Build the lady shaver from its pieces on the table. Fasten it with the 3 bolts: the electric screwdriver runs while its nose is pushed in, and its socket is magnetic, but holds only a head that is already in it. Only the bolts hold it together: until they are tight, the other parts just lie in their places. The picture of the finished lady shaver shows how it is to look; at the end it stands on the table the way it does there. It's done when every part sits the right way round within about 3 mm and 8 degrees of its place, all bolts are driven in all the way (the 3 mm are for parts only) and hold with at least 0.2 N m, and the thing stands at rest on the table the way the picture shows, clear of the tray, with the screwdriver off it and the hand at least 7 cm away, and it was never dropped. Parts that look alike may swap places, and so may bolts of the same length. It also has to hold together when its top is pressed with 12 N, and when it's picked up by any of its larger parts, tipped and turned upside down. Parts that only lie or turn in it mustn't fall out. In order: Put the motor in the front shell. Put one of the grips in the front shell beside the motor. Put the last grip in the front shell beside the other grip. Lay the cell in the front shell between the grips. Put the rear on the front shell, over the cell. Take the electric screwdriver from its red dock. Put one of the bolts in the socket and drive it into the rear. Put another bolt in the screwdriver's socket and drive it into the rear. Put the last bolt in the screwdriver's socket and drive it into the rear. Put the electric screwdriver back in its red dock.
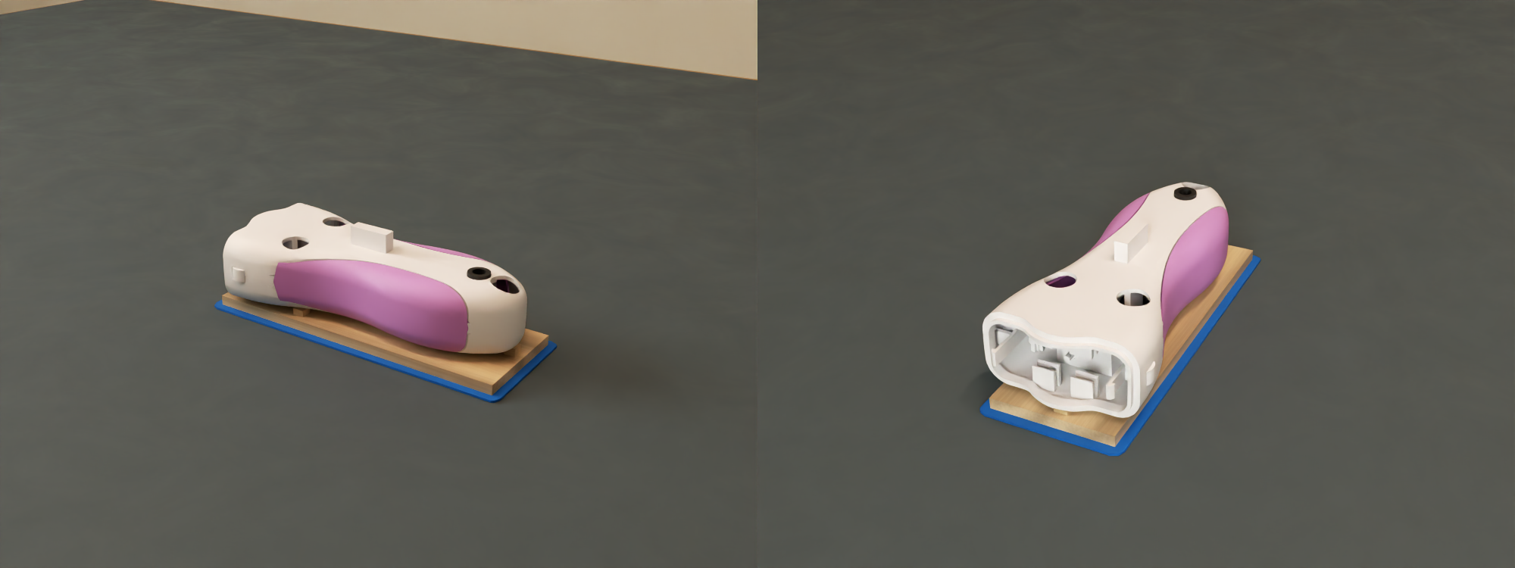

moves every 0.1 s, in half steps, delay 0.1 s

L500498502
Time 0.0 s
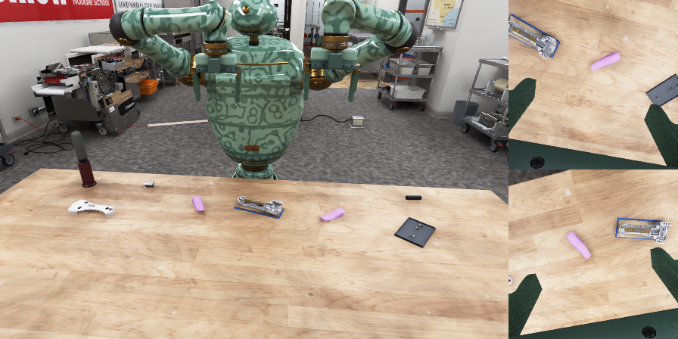C526 R471557481499600500600501493110e403509504 L549550462500600500600500492110e607512502

hold
R500498502
hold
hold
hold
L500500500
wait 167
E500499
E500486
E500461
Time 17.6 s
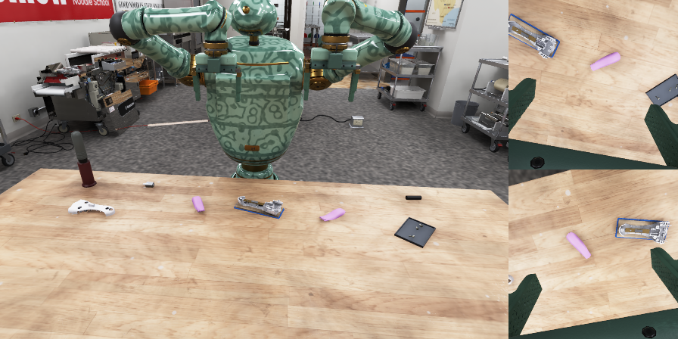C526 R471557481499600500600501492110e403509504 L549551462500600500600500492110e607512502

E500434
E500423
E500434
hold
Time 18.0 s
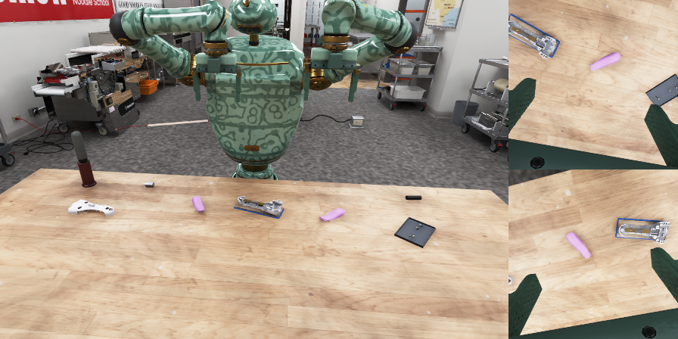C526 R471557481499600500600501492110e403509504 L549551462500600500600500492110e607512502

hold
hold
hold
hold
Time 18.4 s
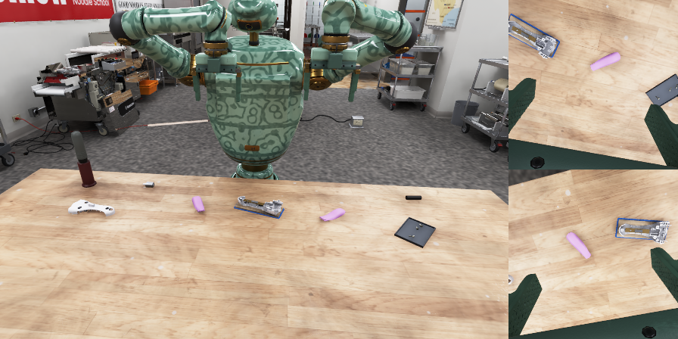C526 R471557481499600500600501492110e403509504 L549551462500600500600500492110e607512502

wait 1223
R498502502500502500460
R493506504500510500460
R480516504500520500460
R462532506500530500460
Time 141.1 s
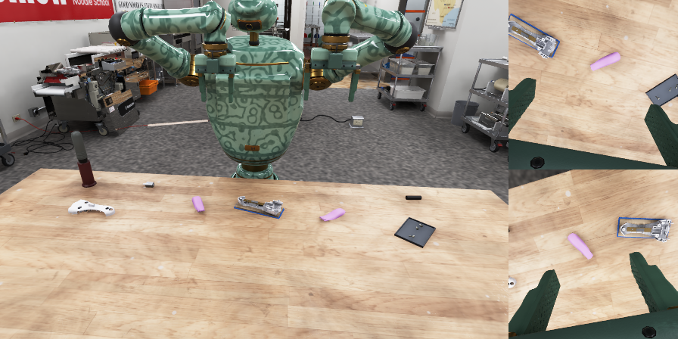C526 R470558482499600500599501487062e402509504 L549551462500600500600500492110e607512502

R447548510500536500462
R435556512500538500500
R430560515500540500500
R432560515500540500500
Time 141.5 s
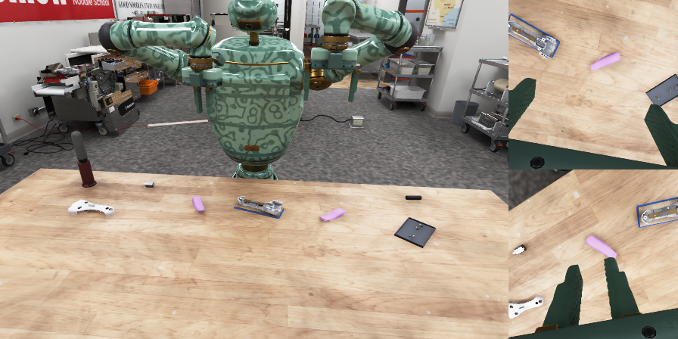C526 R458569484500600500592500462024e392516507 L549551462500600500600500492110e607512502

R432562515500540500500
R431564513500540502500
R429564513500540502500
R430562515500540500500
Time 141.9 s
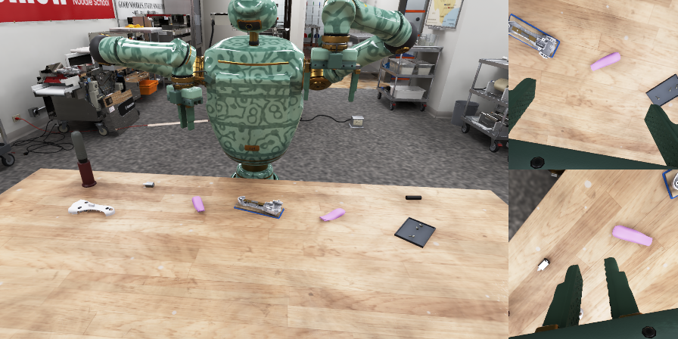C526 R444583486500600500577501436024e379526515 L549551462500600500600500492110e607512502

R430560515500540500500
R432560515500540502500
R433560512498540502500
R432562515498542502500
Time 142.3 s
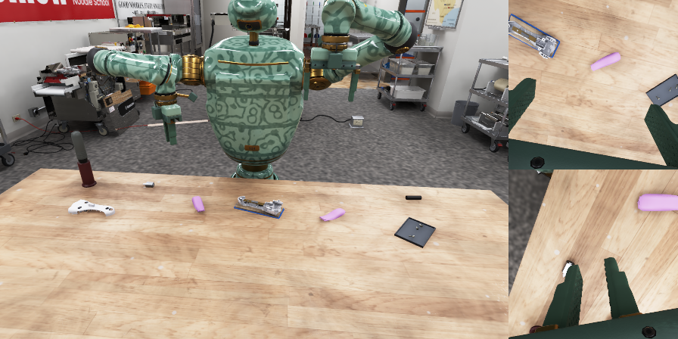C526 R429596489500600501555501416024e369536527 L549551462500600500600500492110e607512502

R430562517500540500500
R432564515500540500500
R433562512500540502500
R431562513500540502500
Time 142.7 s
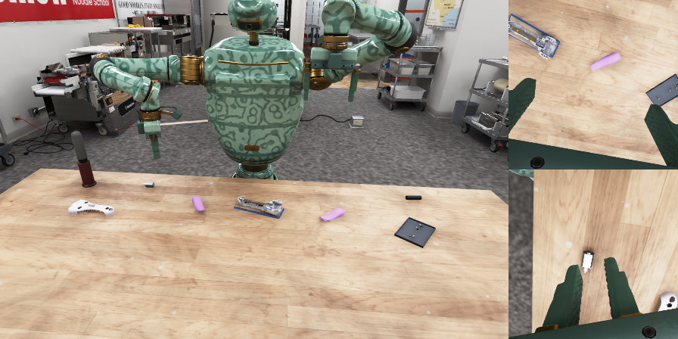C526 R414610492500600501527501404024e363544541 L549550462500600500600500492110e607512502

R433562512498540500500
R441562513498540500500
R453558510500536502500
R475548506500522502500
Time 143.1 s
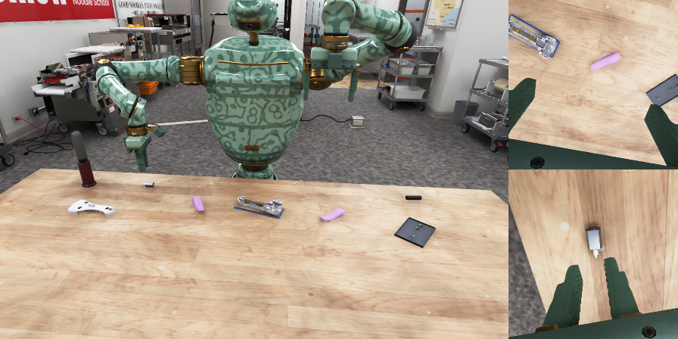C526 R401624495500600501498501400024e360549551 L549550462500600500600500492110e607512502

R492534502498510500500
R500516500
hold
R502500500500500500500
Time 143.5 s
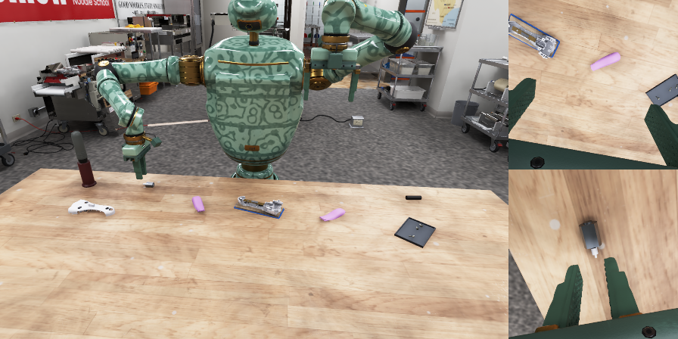C526 R399630495500600500490500400024e360551552 L549551462500600500600500492110e607512502

hold
hold
hold
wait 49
R500510500
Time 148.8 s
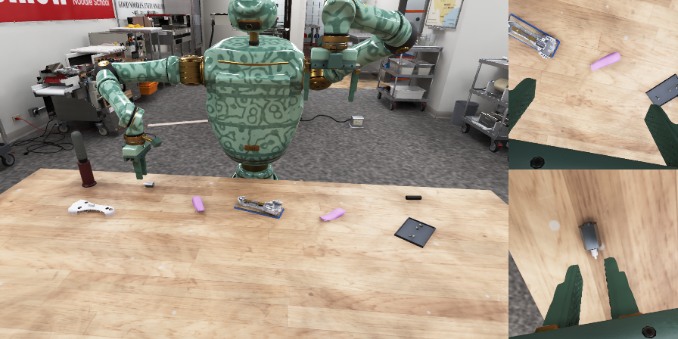C526 R399630495500600501490501400024e360551552 L549551462500600500600500492110e607512502

R502524498
R502528498
R500524498
R500518500
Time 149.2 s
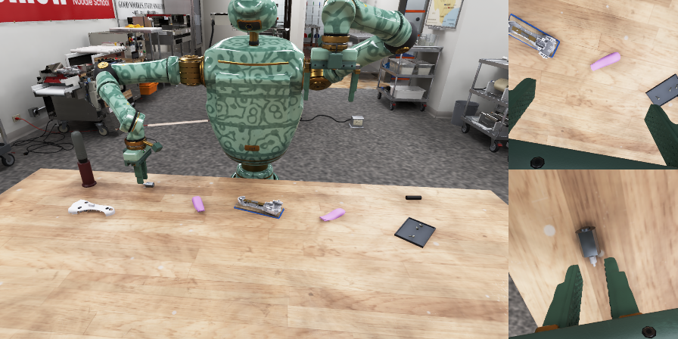C526 R399635495500600501490501400024e361552550 L549551462500600500600500492110e607512502

R500514500
R500510500
R500508500
R500506500
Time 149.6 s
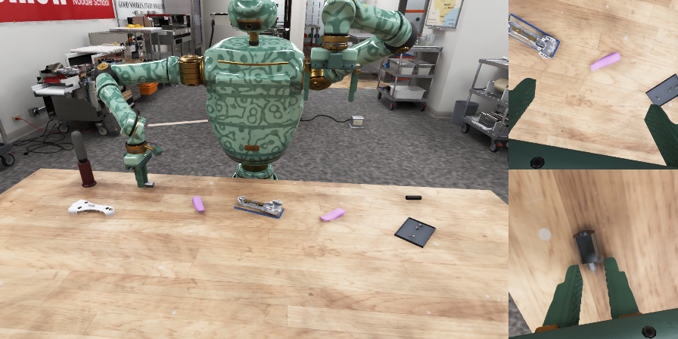C526 R399638495500600501490501400024e361552548 L549551462500600500600500492110e607512502

R500504500
hold
hold
R500498502500500500496
hold
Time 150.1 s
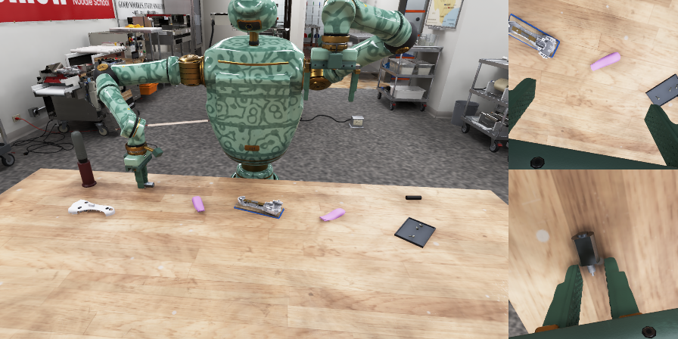C526 R399639494500600501490501400024e361553548 L549551462500600500600500492110e607512502

hold
R500500500500500500496
hold
R500500500500500500496
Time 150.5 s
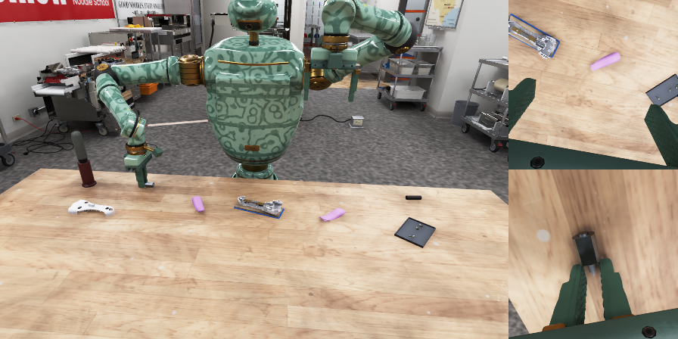C526 R399639494500600501490501400016e361553548 L549551462500600500600500492110e607512502

hold
R500498502500500500497
hold
R500498500500500500497
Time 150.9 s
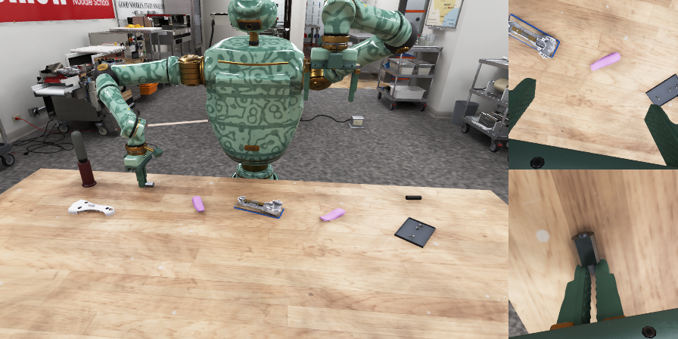C526 R399639495500600501490501400008e361553548 L549551462500600500600500492110e607512502

hold
hold
hold
hold
R500500502500500500506
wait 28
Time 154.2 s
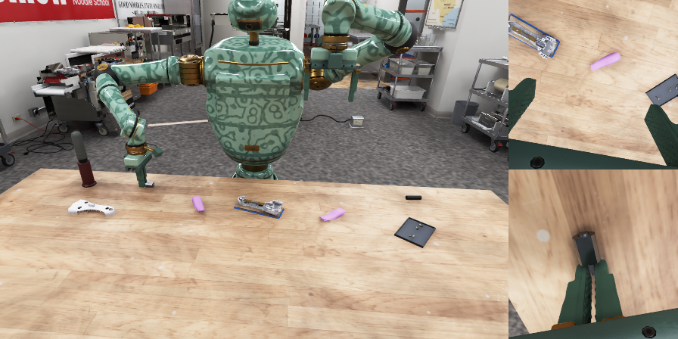C526 R399639495500600501490501401006e361553548 L549551462500600500600500492110e607512502

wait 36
R500492500 L497502503501502504460
R502474500 L486506503501510514460
R512454497502500491500 L470516504500518527460
R534440495507500476500 L442534508499526541462
R559434489512500463500e501482494 L419546512497532552500
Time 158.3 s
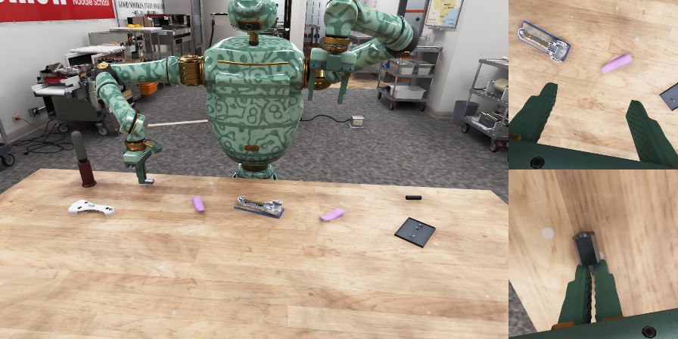C526 R400634494502600501490502401006e361552549 L546552462490599501598510485065e609516502

R581442485514500452500 L408550510492536557500
R596448481514502444500 L406550510488536560500
R600454480515506439500 L406550510485532561500
R603452476515508437500 L404550509483530561500
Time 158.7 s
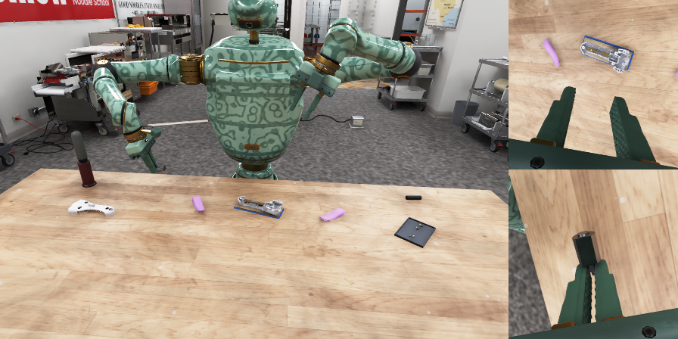C526 R416621492534594511492514401006e361549546 L527563464453588504581544461036e613533498

R605450475513510436500e508508463 L404546513479528562500
R603448474513514436500 L405544515476526560500
R602444470513518436500 L407546514472522561500
R598444469513520438500 L406544512470518562500
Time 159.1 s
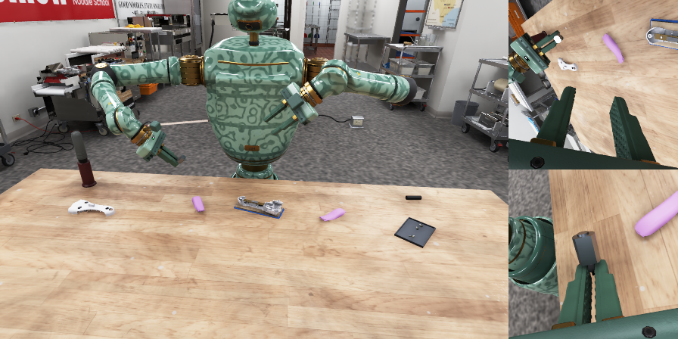C526 R437611486572568515495527404006e363552538 L507573467422562506546564439036e613554496

R596442469515524437500 L407544514469516564500
R591444468515526439500 L409542514468512562500
R585450469516528441500 L414538510470506560500
R568460475516526450500 L426528510474502549500e424624535
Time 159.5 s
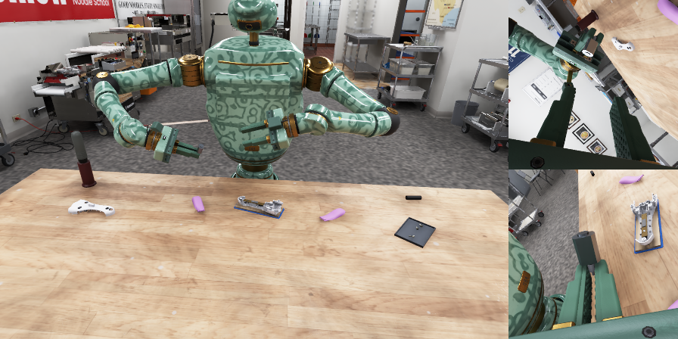C526 R458599480595530507495540408006e366559532 L488582469403524508508561421036e604581497

R542474485512522463500 L442512508484500530500
R521486491507516476500 L459502507493498516500
R507494496 L478498503
R502498500501502496500
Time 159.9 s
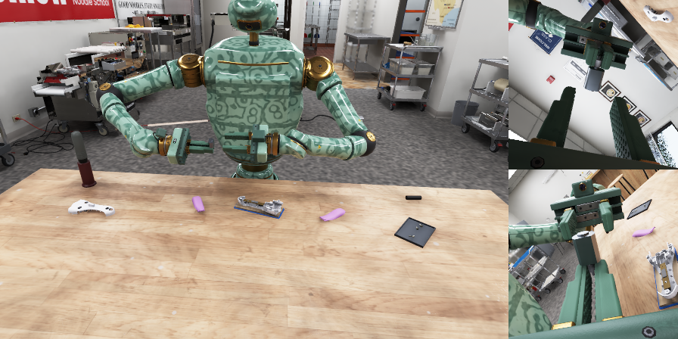C526 R468593475600502494494549413006e368567531 L475586471400500508493550414036e592599502

hold
hold
L500500502
hold
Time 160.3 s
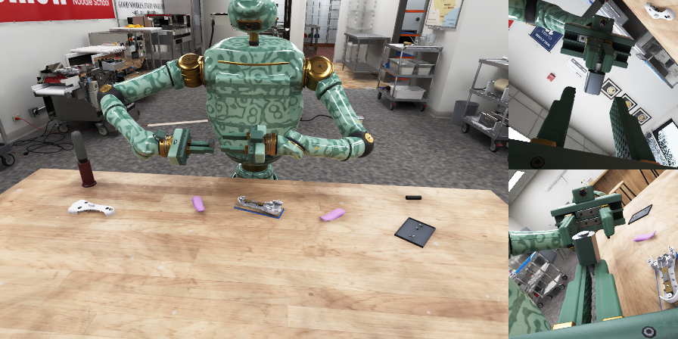C526 R468593475600500493494550413006e368568531 L474586471400500507494550414036e591599502

hold
hold
hold
hold
L500498502498500500500
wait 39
L494500501500500500503
L482500504502502500500
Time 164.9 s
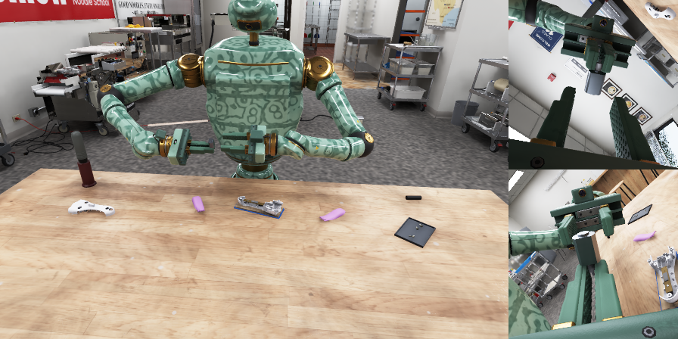C526 R468593475600500493494550413006e368568531 L474586471400500507494550413036e591599502

L473500506502502502495
R500498502 L472500504
L478500503
L484498501
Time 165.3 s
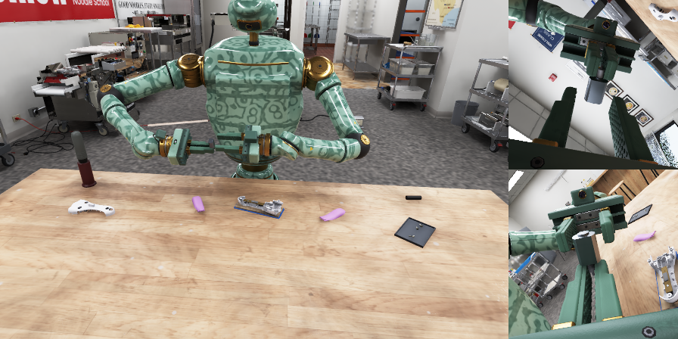C526 R468593475600500493494550413006e368568531 L470586471400499508492550414034e587600501

L486498503
L490498502
L494498501
L494498501
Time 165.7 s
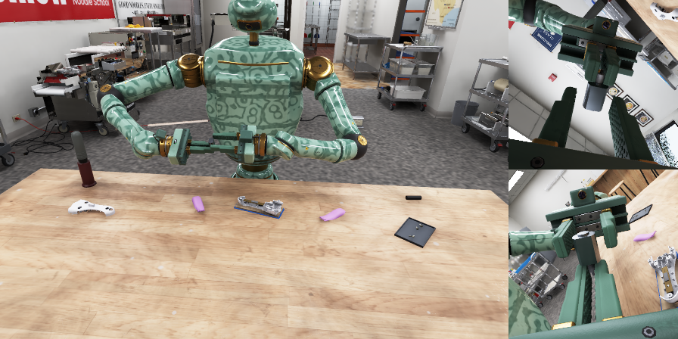C526 R468593475600500493494550413006e368568531 L466586472400499508492551414034e585600499

hold
L498500500
L500500500500500500466
hold
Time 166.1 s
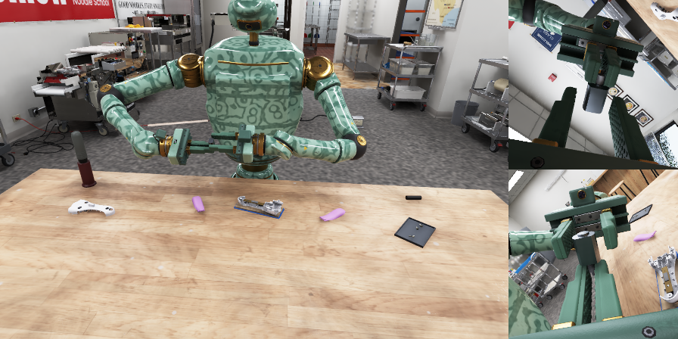C526 R468593475600500493494550413006e368568531 L466586472400499508492551414034e584600499

hold
hold
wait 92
R500500500500500500516
hold
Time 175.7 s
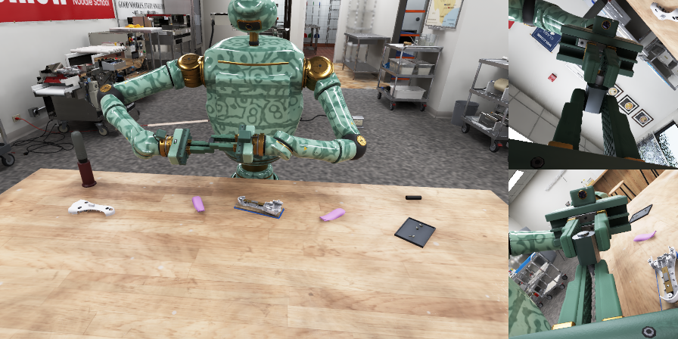C526 R468593475600500493494550413006e368568531 L466586472400499508492551414019e584600499

hold
hold
R500498502
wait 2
R486500501
R468502503
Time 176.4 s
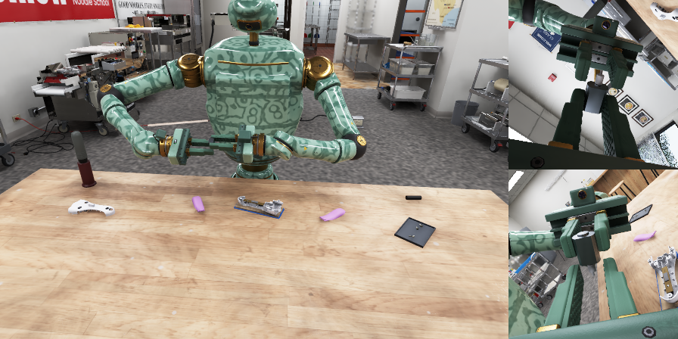C526 R468593475600500493494550413022e368568531 L466586472400499508492551414019e584600499

R444502504e485480524 L513498501500500498500
R428502506 L531500499496498493500
R431498505 L542514497487500478500e548452487
R448498507 L543532493475502462500
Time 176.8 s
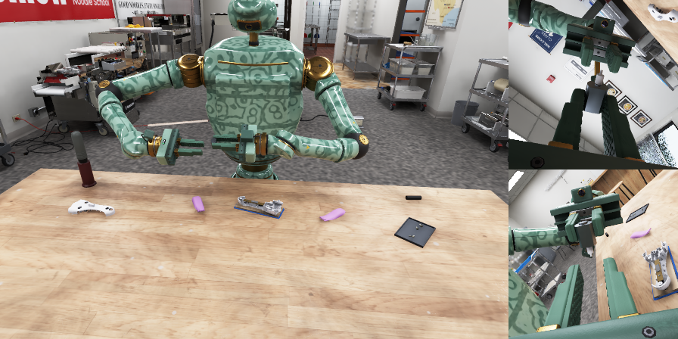C526 R457593476600500493494550413022e366565536 L469586471400501507494550413019e587599499

R468498505 L544542486469502450500
L544550484467504444500
L543550482467508442500
L544548484469510441500
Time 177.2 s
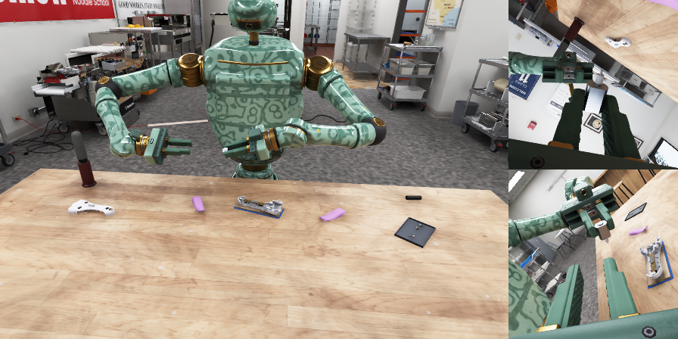C526 R449593477600500493494550413022e364563540 L478594469407535505506531405019e596582493

R500500502 L546546484471514441500
L548546484473516440500
L550546483474518438500
L550544483476520438500
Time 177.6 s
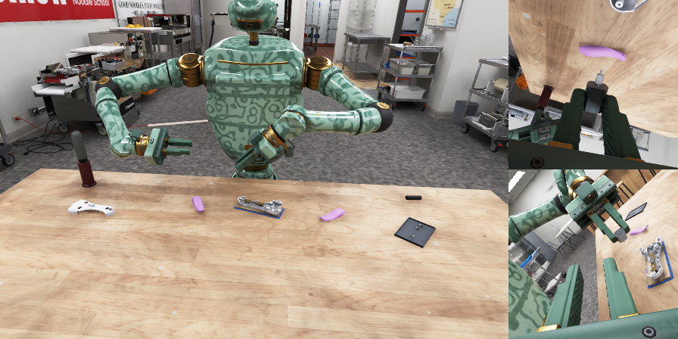C526 R450593477600500493494550413022e364563540 L487605465430571501505506400019e595569486

L550542483481524439500
L550542485484526438500
L550542487486526437500
L550540487489526439500
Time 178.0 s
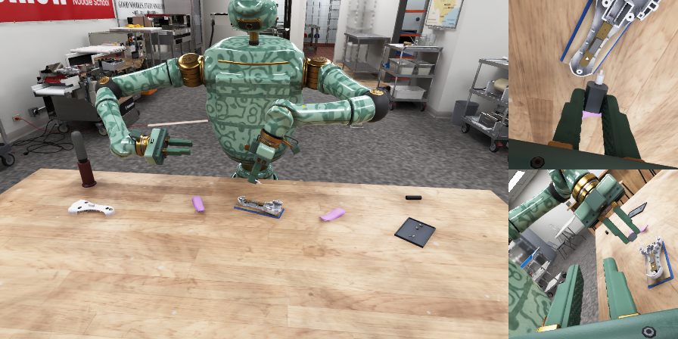C526 R450593477600500493494550413022e364563540 L498614461468595497488492401019e586558480

L546540488494526442500
L541540491496524444500
L526540496499518457500
L511538502501510477500
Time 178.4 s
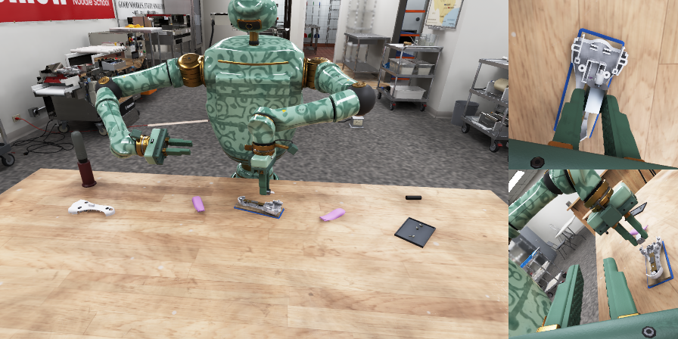C526 R450593477600500493494550413022e364563540 L508623458509599493467496406019e573553475

L503528505500504492500
hold
hold
hold
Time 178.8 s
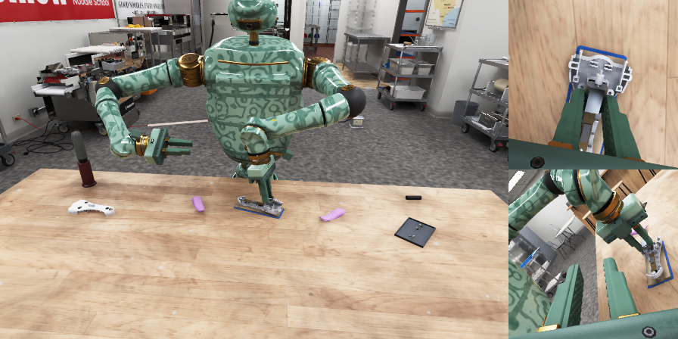C526 R450593477600500493494550413022e364563540 L510629458519598492463499407019e568554475

hold
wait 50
L500502500
L502506498502500500500
L503508497
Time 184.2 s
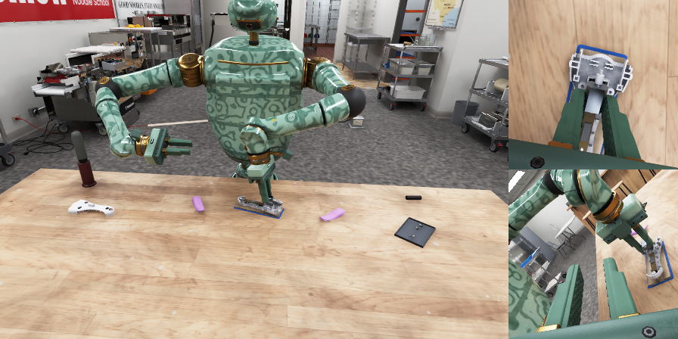C526 R450593477600500493494550413022e364563540 L510629458519598492463500407019e568555475

L502506500
L500506502
L500506502
L500506502
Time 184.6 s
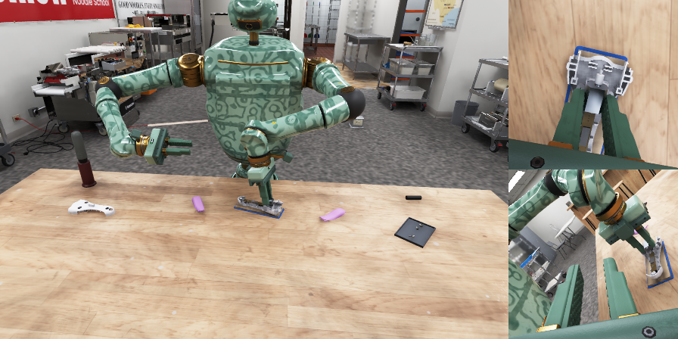C526 R450593477600500493494550413022e364563540 L510631458519598493463500407019e568556475

L500506502
hold
L497500503
hold
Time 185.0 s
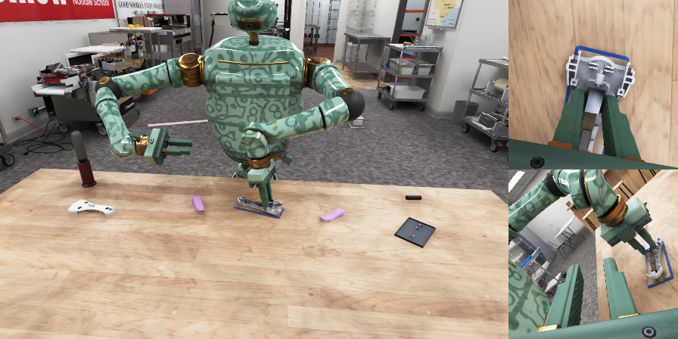C526 R450593477600500493494550413022e364563540 L510632458519598493463500407019e568557475

L496498501
L498498500503500503500
L498498500505500511500
L498498502506500517500
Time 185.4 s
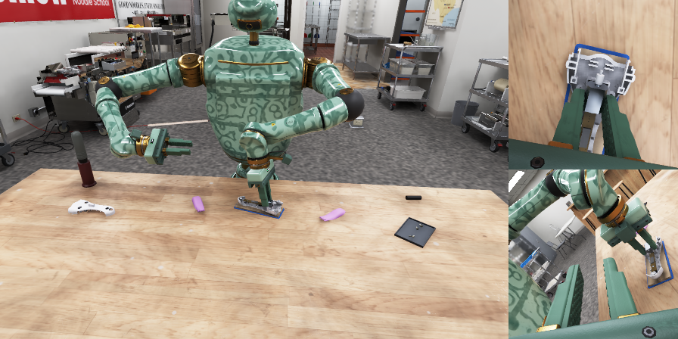C526 R450593477600500493494550413022e364563540 L509632458519598493463501407019e567557475

L498498502506500519500
L498500500508500517500
L498498500508500517500
L498500500505500513500
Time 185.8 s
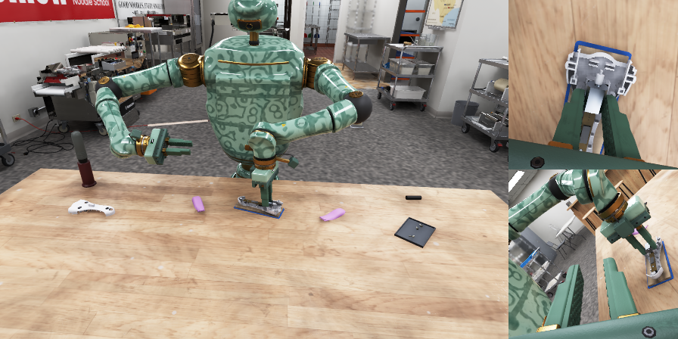C526 R450593477600500493494550413022e364563540 L509632458506600498463501407019e574560476

L498502502
hold
hold
hold
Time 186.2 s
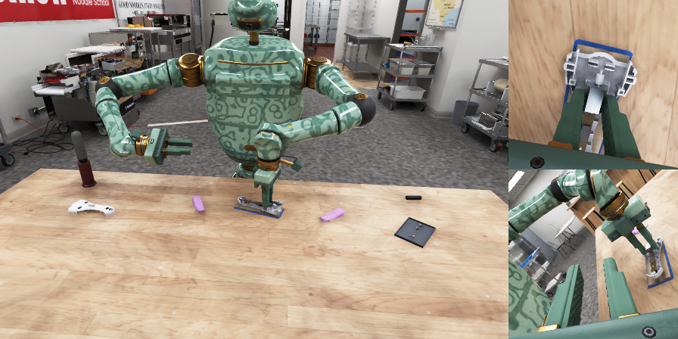C526 R450593477600500493494550413022e364563540 L509633458501600500462501407019e577561477

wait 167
L498498500500500500515
L498498500500500500507
L500498500
hold
